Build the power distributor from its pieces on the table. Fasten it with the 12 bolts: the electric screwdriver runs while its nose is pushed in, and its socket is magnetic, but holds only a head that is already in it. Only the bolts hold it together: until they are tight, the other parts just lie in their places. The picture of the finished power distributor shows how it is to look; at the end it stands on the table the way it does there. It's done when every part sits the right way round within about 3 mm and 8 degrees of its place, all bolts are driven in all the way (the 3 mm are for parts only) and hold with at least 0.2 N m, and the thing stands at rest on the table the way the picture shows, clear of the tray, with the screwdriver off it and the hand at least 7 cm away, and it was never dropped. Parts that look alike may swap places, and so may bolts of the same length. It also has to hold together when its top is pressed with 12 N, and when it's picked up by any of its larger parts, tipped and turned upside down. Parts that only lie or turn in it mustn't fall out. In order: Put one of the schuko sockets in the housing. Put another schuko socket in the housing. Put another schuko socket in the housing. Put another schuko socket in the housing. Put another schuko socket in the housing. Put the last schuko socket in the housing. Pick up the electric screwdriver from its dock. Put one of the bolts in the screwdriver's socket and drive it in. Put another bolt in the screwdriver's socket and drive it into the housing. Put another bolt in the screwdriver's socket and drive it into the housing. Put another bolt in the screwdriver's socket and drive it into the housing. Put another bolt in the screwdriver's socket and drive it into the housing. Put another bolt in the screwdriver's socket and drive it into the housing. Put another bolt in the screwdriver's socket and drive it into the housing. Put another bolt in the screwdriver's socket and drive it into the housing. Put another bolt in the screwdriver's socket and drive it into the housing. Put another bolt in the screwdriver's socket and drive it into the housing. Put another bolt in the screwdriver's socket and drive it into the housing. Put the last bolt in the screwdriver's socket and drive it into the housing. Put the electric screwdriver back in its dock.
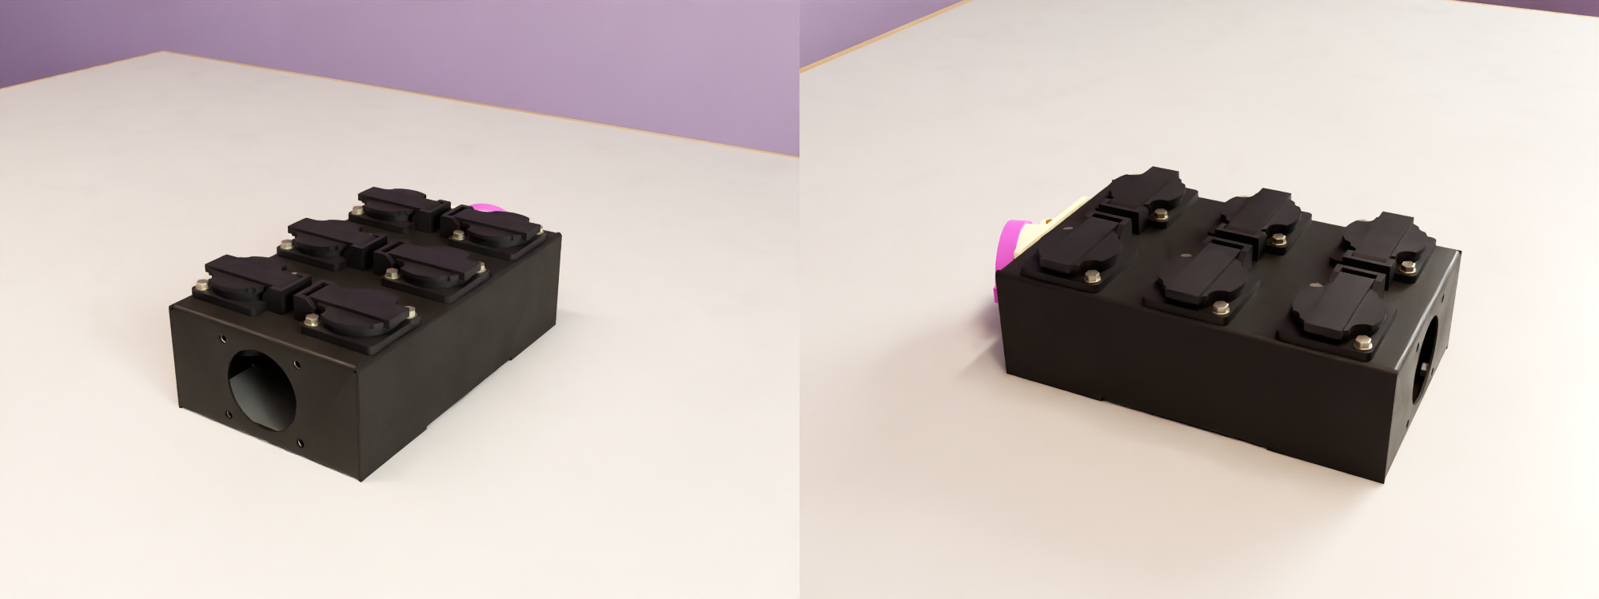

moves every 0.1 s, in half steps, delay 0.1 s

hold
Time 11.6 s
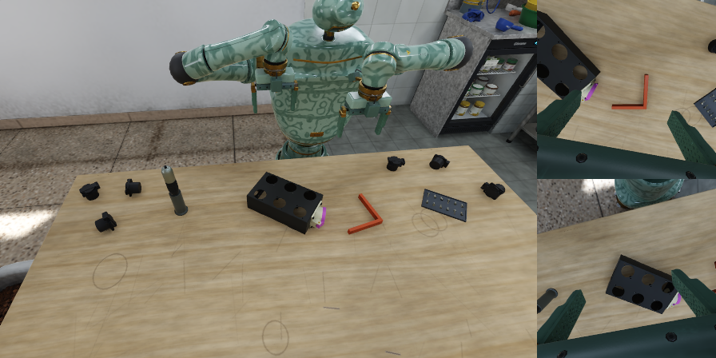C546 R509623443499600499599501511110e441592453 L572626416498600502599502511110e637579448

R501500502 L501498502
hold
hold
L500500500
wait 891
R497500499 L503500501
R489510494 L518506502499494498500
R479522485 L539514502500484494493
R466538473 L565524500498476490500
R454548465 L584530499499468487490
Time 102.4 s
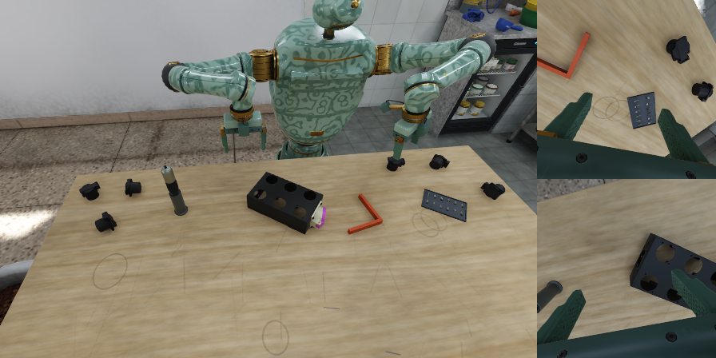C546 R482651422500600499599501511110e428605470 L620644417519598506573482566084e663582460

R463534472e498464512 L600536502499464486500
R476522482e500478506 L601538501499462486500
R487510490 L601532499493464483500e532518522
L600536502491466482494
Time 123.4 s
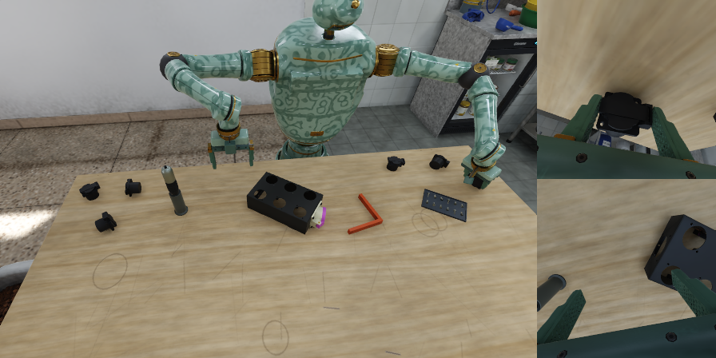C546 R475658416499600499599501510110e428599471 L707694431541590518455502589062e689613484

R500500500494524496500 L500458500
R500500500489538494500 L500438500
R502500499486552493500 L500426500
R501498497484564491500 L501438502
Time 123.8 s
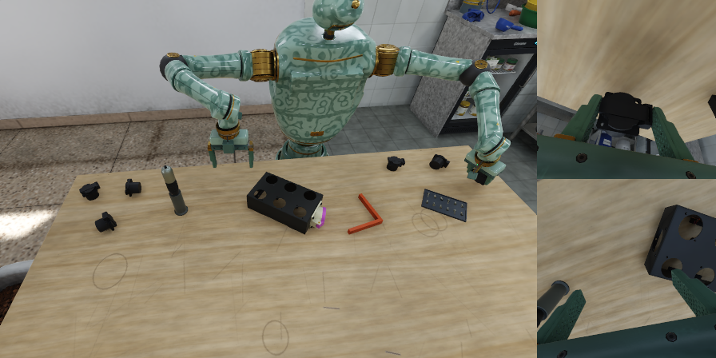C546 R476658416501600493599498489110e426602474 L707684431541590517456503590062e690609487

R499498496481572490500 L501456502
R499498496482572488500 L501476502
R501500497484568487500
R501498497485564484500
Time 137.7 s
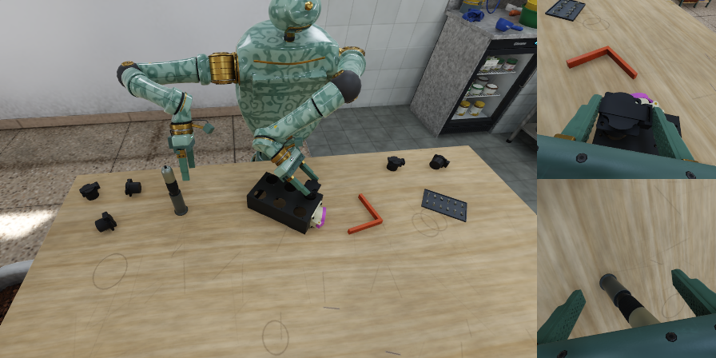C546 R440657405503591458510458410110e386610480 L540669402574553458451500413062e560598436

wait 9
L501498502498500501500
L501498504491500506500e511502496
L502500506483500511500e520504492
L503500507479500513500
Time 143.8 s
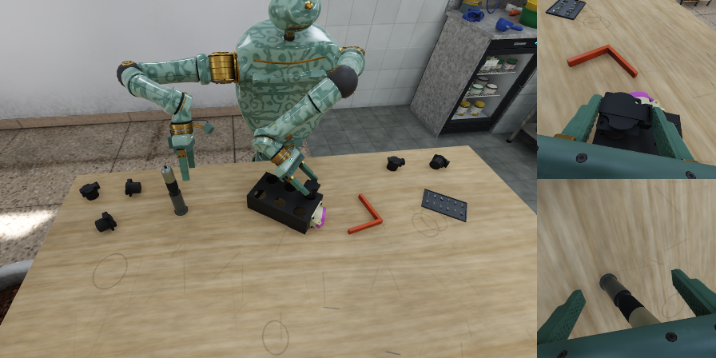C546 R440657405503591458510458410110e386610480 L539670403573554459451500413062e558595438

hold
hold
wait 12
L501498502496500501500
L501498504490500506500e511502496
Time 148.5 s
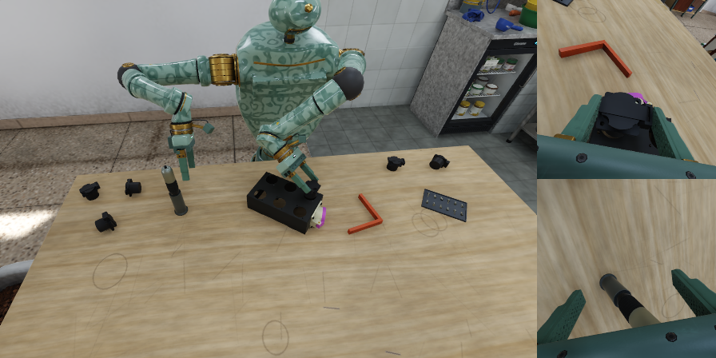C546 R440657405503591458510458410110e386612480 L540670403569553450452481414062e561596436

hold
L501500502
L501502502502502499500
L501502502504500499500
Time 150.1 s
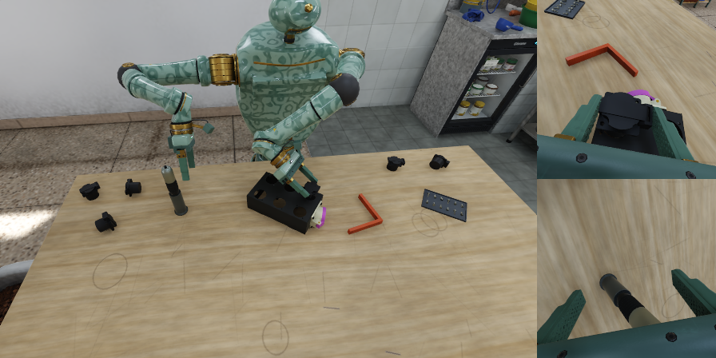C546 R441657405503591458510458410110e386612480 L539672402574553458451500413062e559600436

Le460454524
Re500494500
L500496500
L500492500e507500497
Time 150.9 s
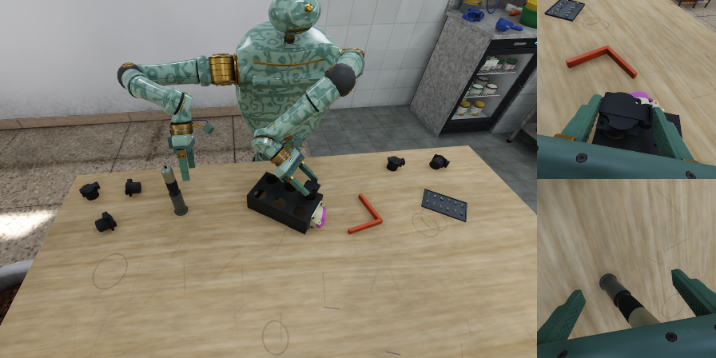C546 R440657405503591458510458410110e386612480 L539670402574553458451500413062e556594438

hold
hold
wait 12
L501500504495500504500
L502500506488500509500e516500496
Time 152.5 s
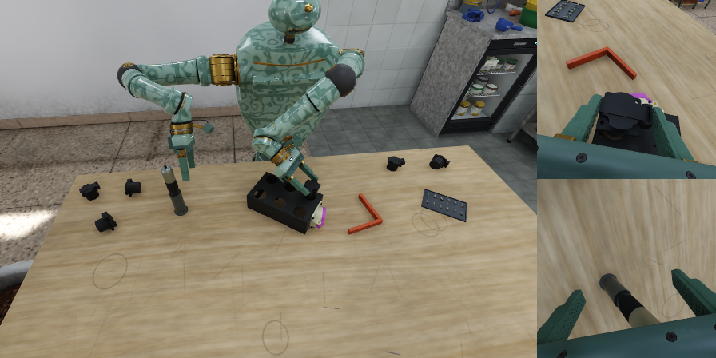C546 R440657405503591458510458410110e386612480 L539669402574553458451499413062e556594439

Re500494500 L504498505485500510500
L504500505485500510500e517502493
L502502506486502508500
L501498504488500507500e513502495
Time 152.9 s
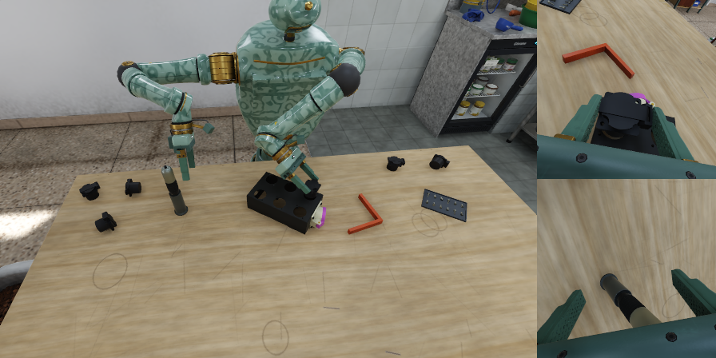C546 R441657405503591458510458410110e386611480 L540670403570553452451487414062e560594437

L502498506491500506500
hold
hold
hold
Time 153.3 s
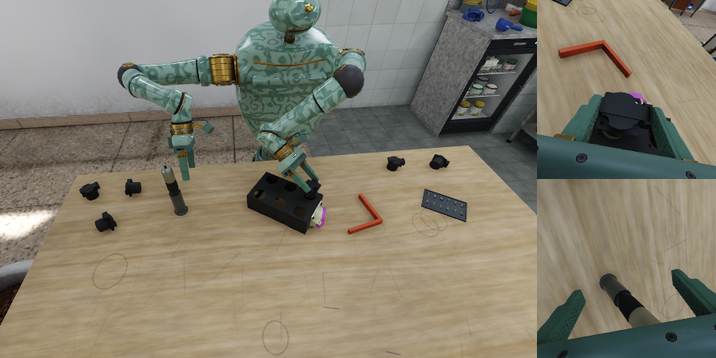C546 R441657405503591458510458410110e386612480 L540670404568553449451481415062e561594437

hold
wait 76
L501500502
L499502503498498501500
L498502501
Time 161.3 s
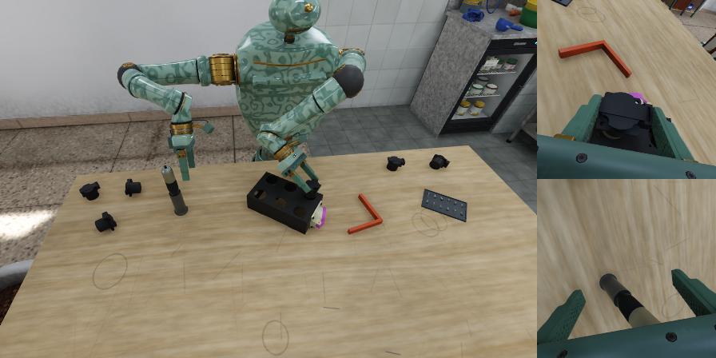C546 R441657405503591458510458410110e386612480 L540670404568553449452480415062e561594437

L500502500
hold
L501500502
L499502503
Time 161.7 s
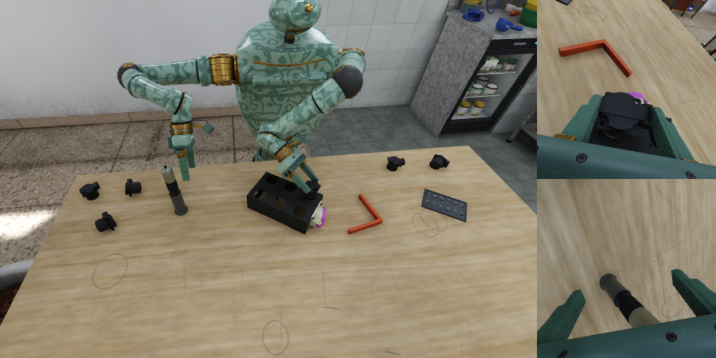C546 R441657405503591458510458410110e386612480 L540670404568553449452480415062e561595437

hold
L500500500
hold
hold
hold
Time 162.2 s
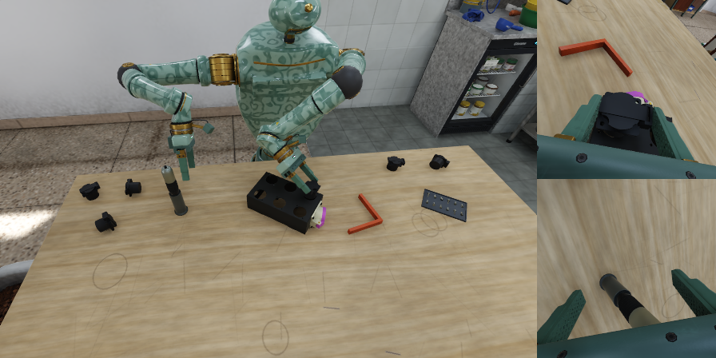C546 R441657405503591458510458410110e386612480 L540671404568553449452480415062e560595437

Le478476515
Re500494500
hold
hold
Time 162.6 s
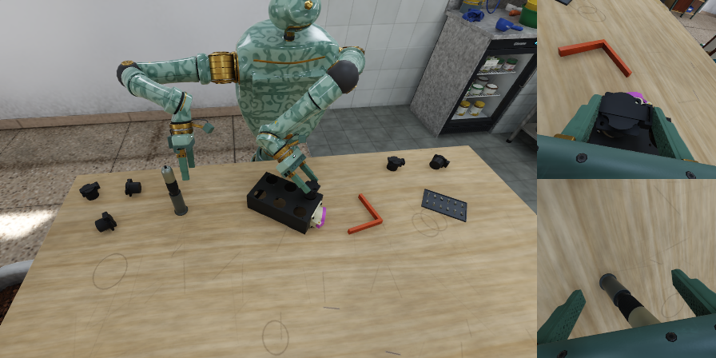C546 R440657406503591459510458410110e386611480 L540671404568553449452480415062e558592438

hold
hold
hold
hold
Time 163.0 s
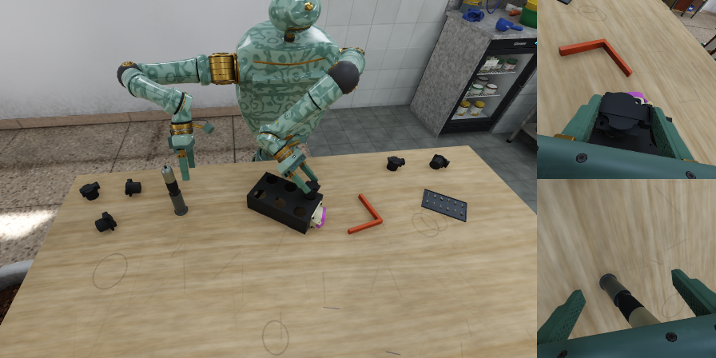C546 R440657405503591458510458410110e386611480 L540671404568553449452480415062e558592438

hold
hold
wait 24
L501502502502500499500
L501504502
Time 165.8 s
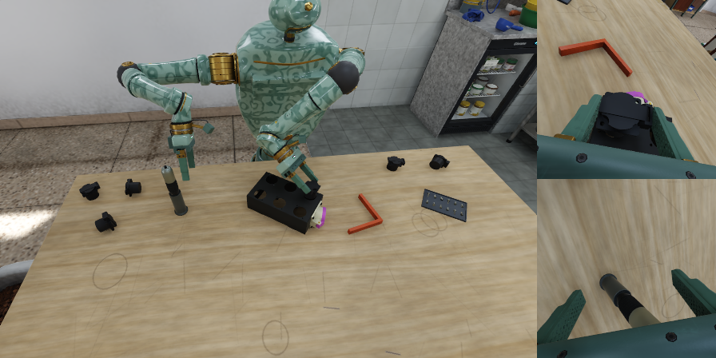C546 R441657405503591458510458410110e386611480 L540671404568553449452480415062e558592438

hold
L500500500
L500502500
hold
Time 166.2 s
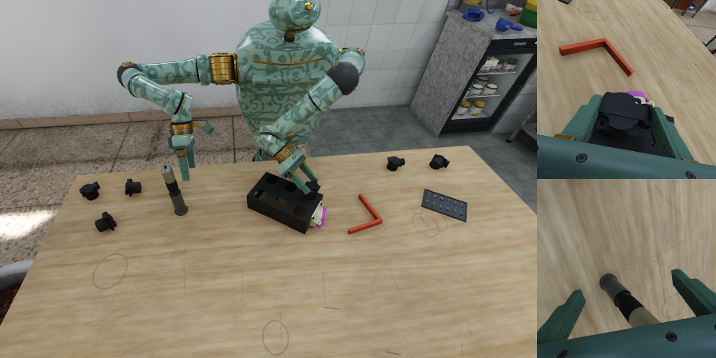C546 R441657405503591458510458410110e386611480 L540672404568553450452481414062e558593438

hold
L501502502
hold
hold
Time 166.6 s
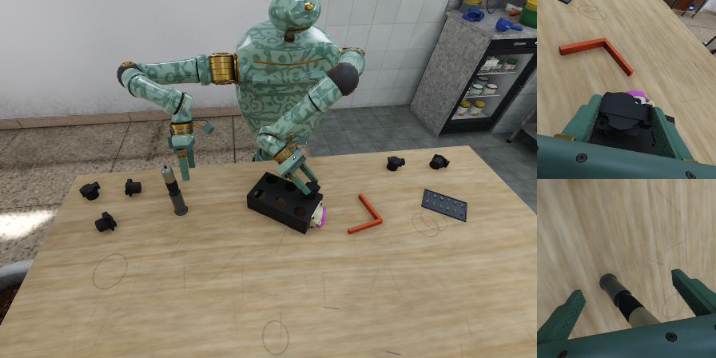C546 R441657405503591458510458410110e386611480 L540672404569553450452481414062e558593438

L501500502502500499500
L501502502504500499500
L500502500506500498500
L498502501507500495500
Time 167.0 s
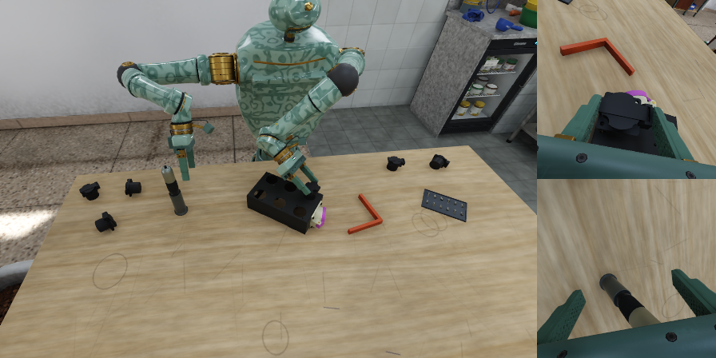C546 R440657405503591458510458410110e386611480 L540673404569553451452484414062e558594438

L497502499509500494500
L497502499510500494500
L497502499512500493500
L497500499512502493500
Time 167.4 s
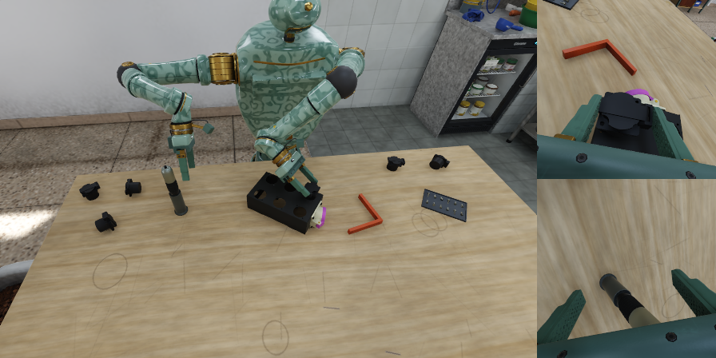C546 R440657405503591459510458410110e386611480 L540673403572553455451493413062e557596438

L497502499510500494500
L499502498509500496500
L499500498506500498500
hold
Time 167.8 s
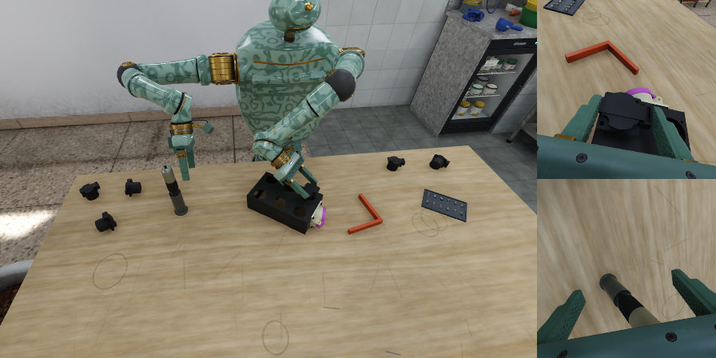C546 R441657405503591458510458410110e386611480 L539674402574554459451500413062e556598438

hold
hold
Le483482511
hold
L499498503
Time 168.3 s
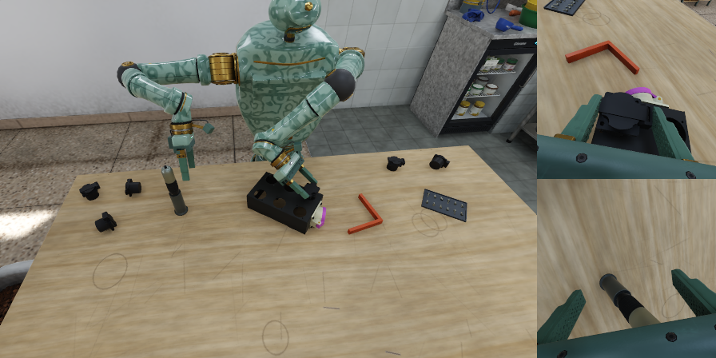C546 R441657405503591459510458410110e386610480 L539674402574553459451500413062e554596439

L501504502
L500506500
L500506500
L499506503
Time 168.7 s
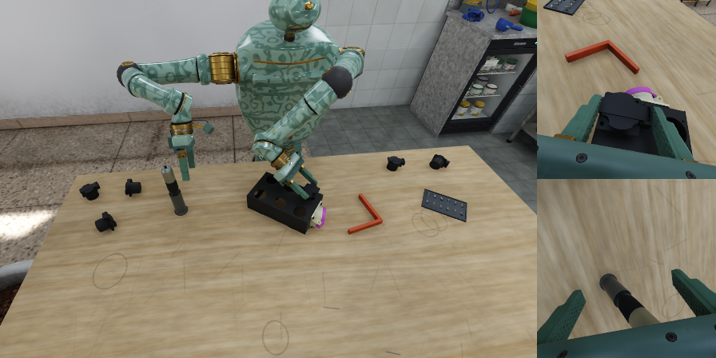C546 R441657405503591459510458410110e386610480 L539675402574554459451500413062e554597439

L499506503
L500506500
L500506500
L501506502
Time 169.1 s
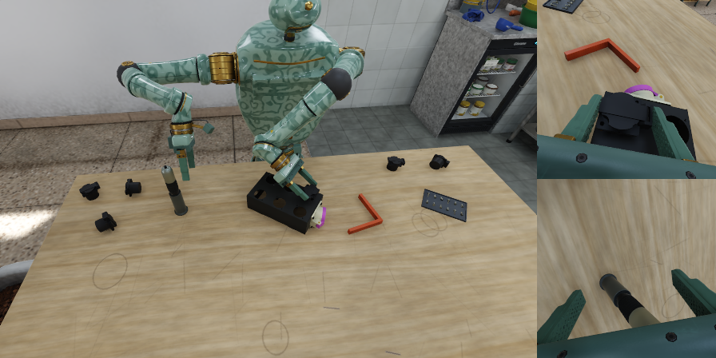C546 R441657405503591458510458410110e386610480 L539676402574554459451500413062e554598439

L501506502
L500506500
L500506500
L501508502
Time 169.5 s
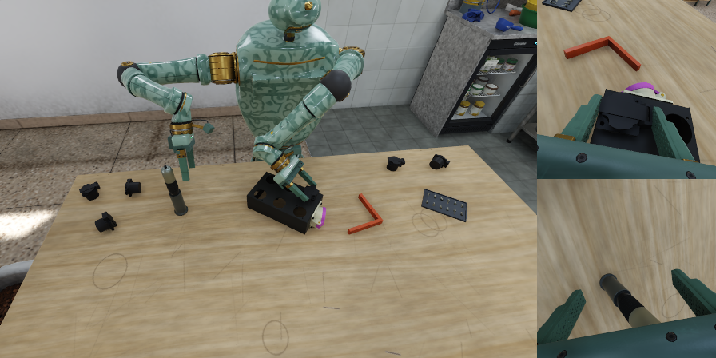C546 R440657405503591458510458410110e386610480 L539678402574554459451500413062e553599439

L499506503
L498504501
hold
hold
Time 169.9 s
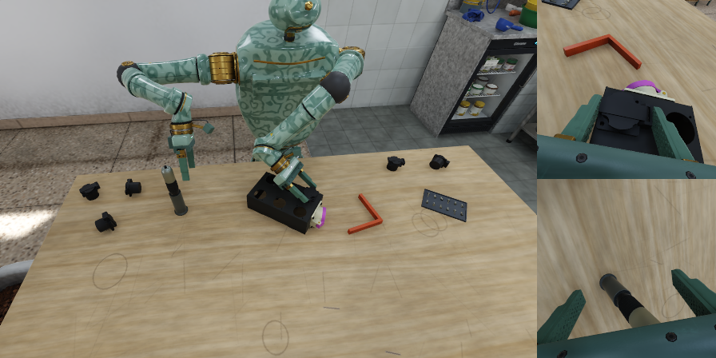C546 R441657405503591458510458410110e386610480 L539679402574553459451500413062e553600439

hold
hold
Le509508494
hold
hold
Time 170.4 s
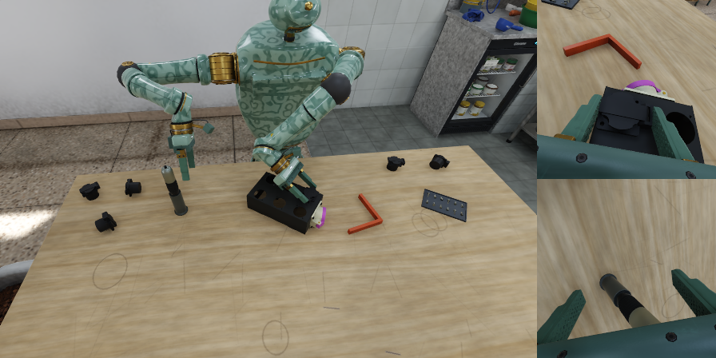C546 R441657405503591458510458410110e386611480 L539679402574554459451500413062e554601438

hold
hold
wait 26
L501500502
L501502502
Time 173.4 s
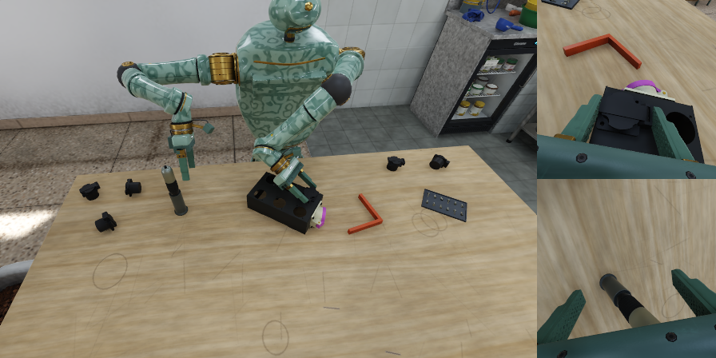C546 R441657405503591458510458410110e386611480 L539679402574554459451500413062e554601438

L500504500
hold
L501502502
hold
L501504502
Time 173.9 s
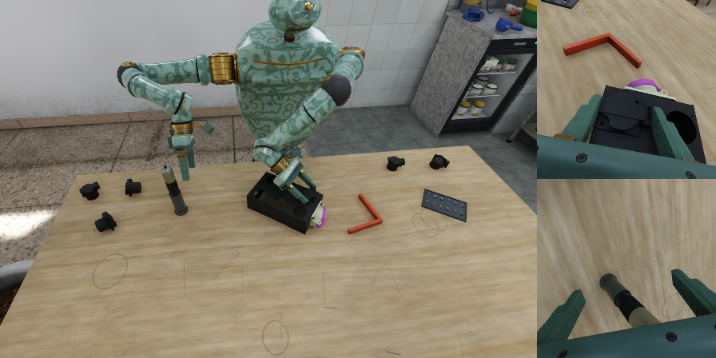C546 R440657405503591458510458410110e386611480 L539680402574553459451500413062e554602438

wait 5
L501504502500500500514
L501502502500500500509
L500500500e509508494
hold
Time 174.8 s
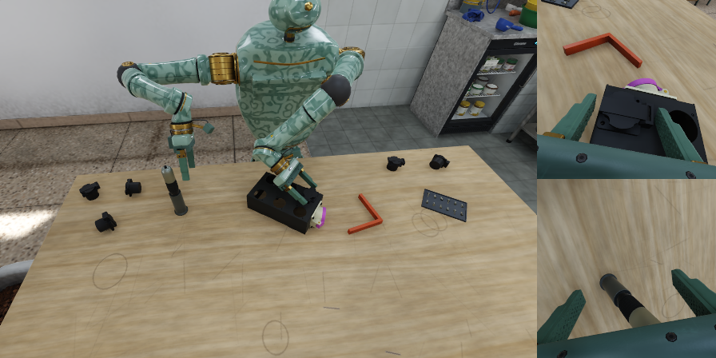C546 R440657405503591458510458410110e386611480 L539680402574553458451500413071e555603437

hold
hold
hold
hold
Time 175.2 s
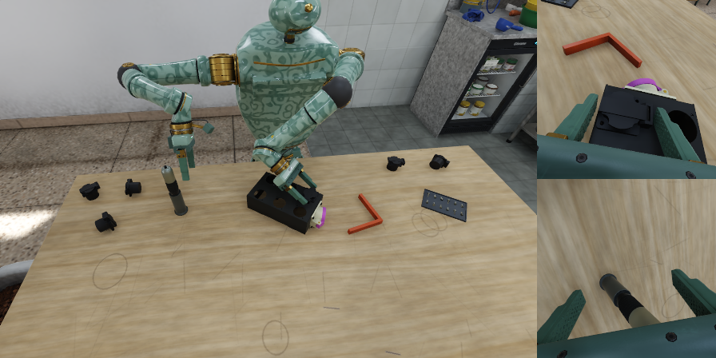C546 R440657405503591458510458410110e386612480 L539680402574553459451500413071e555603437

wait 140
R501494502 L501494502
R501478502 L495478504e508492499
R500456500 L494458507e518484497
R500432500 L503442514498498505500e536470494
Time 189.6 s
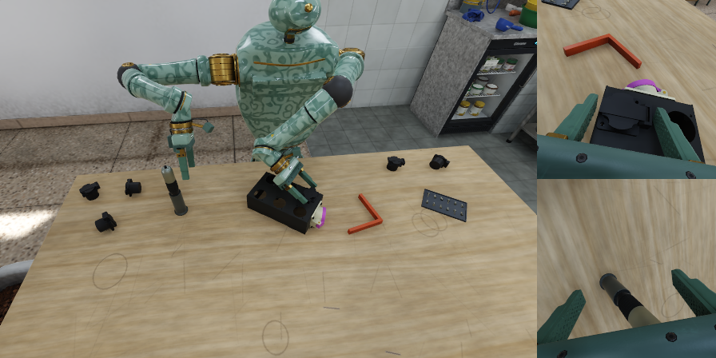C546 R440654405503591459510458410110e386610480 L539677403574553459451500413071e557601437

R501416502500502500500 L521440522495496510500e558462490
R497410503501506497500 L554462528493494520500e588466484
R486414503505514491488 L582490532489492526500
R472432507510532483500 L595506533488490530500e622480493
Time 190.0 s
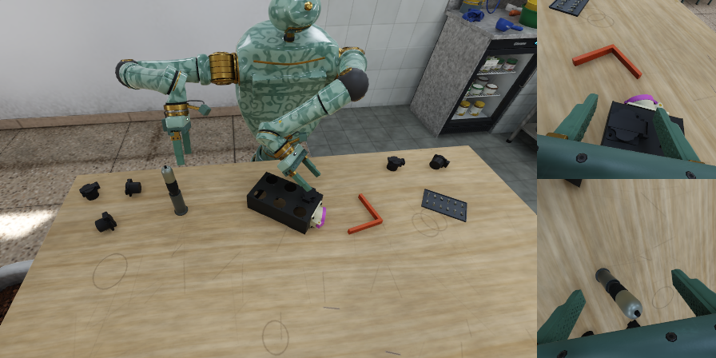C546 R440637406504591459506459409110e387606478 L546668408568560458454491412071e574594434

R458456512513548473482 L597510533488488530500
R448490514516560466500 L599510521489488532500
R442518516518566465500 L601508505489488532507e652516526
R440530517521570466500 L600510486491486532500
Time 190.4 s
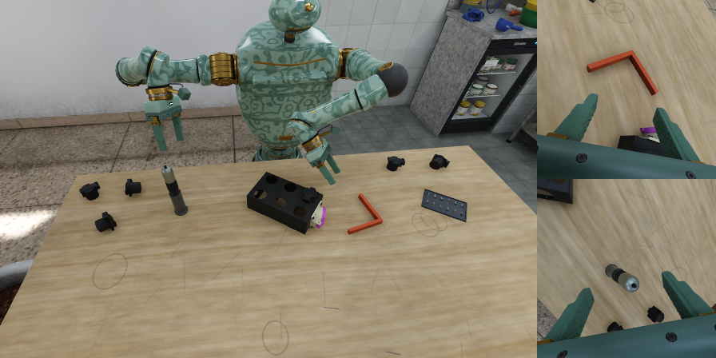C546 R430630408510594466465472411087e385609483 L566669412556570457464473411073e604593437

R441532519523570465491 L596510471493486531500
R438534518524570467500 L591508464493486531500
R438536518525570471500 L591506464493486531500
R440534517528568474500 L596506475494488528500
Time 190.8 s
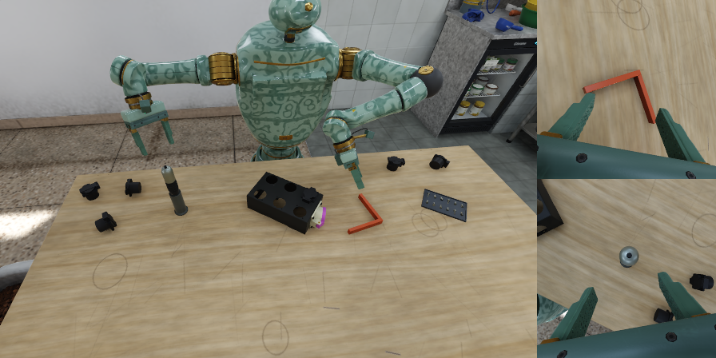C546 R416638411519595475421500439078e384615490 L587671406543580458481462409078e633602451

R440532517528568474500 L598506493494488528500
R438532518529570476500e501516513 L597506518495488526500
R438532518532570477500 L595504533498490522500
R438532516533570480500 L593504539499490520500
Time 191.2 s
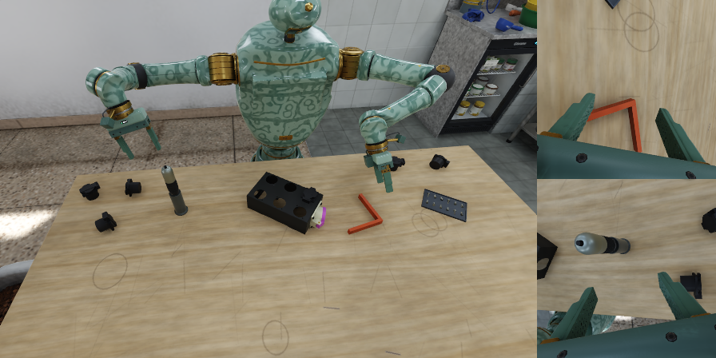C546 R403645415527595485404526488078e384618493 L608672406531586458498457410078e652609474

R439532515536568482500 L593504539499490520500
R440532517536568483500 L593506541499490520500
R439532515537566485500 L594506542499488520500
R445530513534562489500 L589504546500488522500
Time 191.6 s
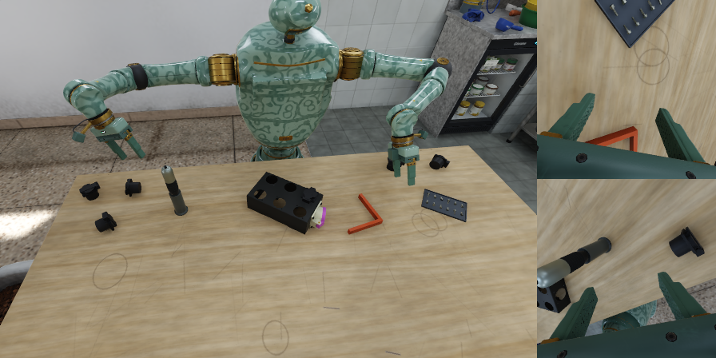C546 R390653419536593494417535543078e384617492 L628673415520589460510457410078e660613499

R449528514533558491500 L583502553501488523500
R452526515534554493500 L573504566501486525500
R452526515534552493500 L563504578502484527500
R453534512535552495500 L557506585505484528500
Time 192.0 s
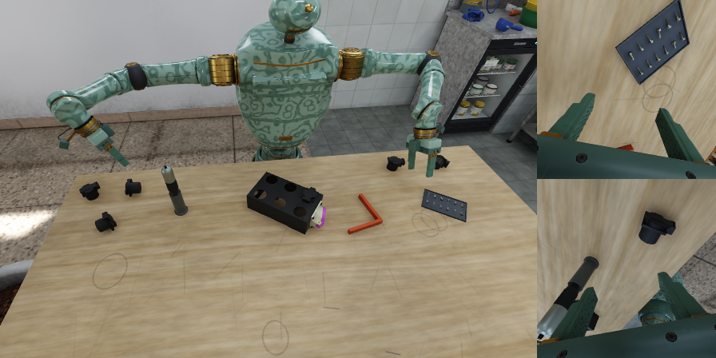C546 R379659423542591501447524581078e385615488 L644674427508592461527461412078e660615522

R458544512533548496500 L553506586505484530500
R466554511526538496500 L557506585505484530500e476514580
R473560508518528497500 L563506578508482531500
R483562507511518500500 L574506563510482530500
